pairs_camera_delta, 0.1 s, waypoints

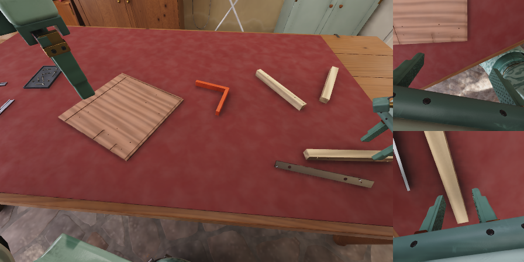R 469 42 449, 0 60 80, 6 -80 60, 46. L -214 -98 288, 0 61 80, 68 58 -44, 110. Base. Head 17 53. Camera 1188, 0 -60 -80

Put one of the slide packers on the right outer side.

R: position x=-1 y=+7 z=-5 rotation rx=-0.3 ry=-0.4 rz=-0.3 | L: position x=+0 y=+0 z=+1 rotation rx=-0.3 ry=+0.5 rz=-0.1 | base forward=+0 left=+0 turn_left=+0.0 | head pan=-0.6 tilt=+0.4
